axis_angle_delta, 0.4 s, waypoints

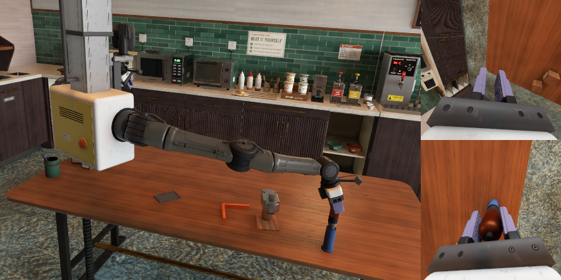R 487 -851 196, 23 -32 -92, -81 -59 0, 36. L 526 403 469, 55 15 -82, -79 -21 -57, 20. Base. Camera -808 -1176 867, 76 56 -33, 61 -79 6

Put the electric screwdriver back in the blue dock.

right position: 0.0 0.0 -0.3; rotation: 0.05 -0.61 0.79 0.7; gripper: 2.6
left position: 0.0 0.0 0.0; rotation: -0.73 0.11 -0.68 0.2
base: 0.1 0.0 0.0
